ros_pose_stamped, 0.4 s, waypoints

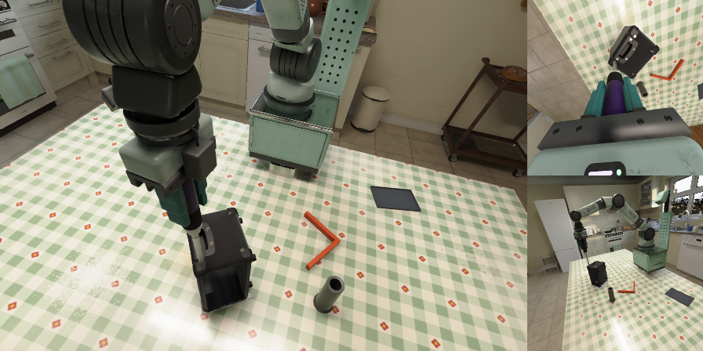R 570 -62 363, 0 6 -100, -99 14 1, 30. Camera 764 76 651, -70 -14 -70, -28 95 9
pose: {position: {x: 0.5702, y: -0.0623, z: 0.3635}, orientation: {x: -0.655, y: 0.755, z: 0.022, w: 0.017}}
gripper: {position: 0.0299}

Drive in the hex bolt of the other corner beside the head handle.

pose: {position: {x: 0.5664, y: -0.0511, z: 0.3632}, orientation: {x: -0.655, y: 0.755, z: 0.001, w: 0.002}}
gripper: {position: 0.0000}
